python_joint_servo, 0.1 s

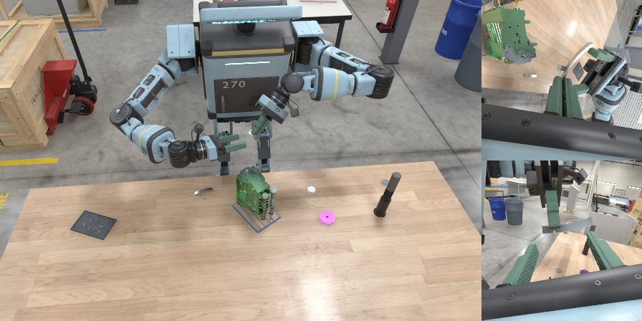R joints 74 45 -62 99 -28 57 -103, 437 -59 348, -23 97 -1, 90 22 38, 74. L joints 110 39 -85 132 -114 56 120, 407 2 357, 39 -63 -67, 13 -69 72, 3. Torso joints 476. Base. Camera 1338 -128 1191, -69 6 -72, 9 100 0
right.servo_j([1.284, 0.779, -1.076, 1.731, -0.491, 0.987, -1.806])
right.gripper.move(0.074)
left.servo_j([1.924, 0.684, -1.478, 2.307, -1.996, 0.982, 2.089])
left.gripper.move(0.003)
torso.move(0.476)
base.move(0.000, 0.000, 0.000)

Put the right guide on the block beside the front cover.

right.servo_j([1.354, 0.864, -1.161, 1.774, -0.649, 1.031, -1.737])
right.gripper.move(0.060)
left.servo_j([1.951, 0.610, -1.506, 2.203, -1.887, 1.059, 2.048])
left.gripper.move(0.000)
